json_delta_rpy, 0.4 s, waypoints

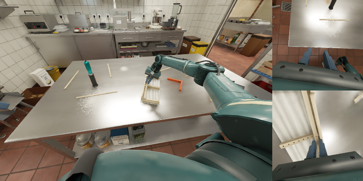R 617 -362 59, 20 28 -94, 54 77 34, 10. L 447 298 281, 38 -18 -91, -42 -91 0, 40. Base. Head -24 42. Camera 106 -34 506, 68 -30 -67, -40 -91 0

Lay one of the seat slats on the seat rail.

{"right": {"position": {"x": 1.9, "y": 2.1, "z": -6.9}, "rotation": {"roll": 0.2, "pitch": 0.4, "yaw": 0.0}, "grip": 0.00}, "left": {"position": {"x": 0.1, "y": -0.1, "z": 0.0}}}
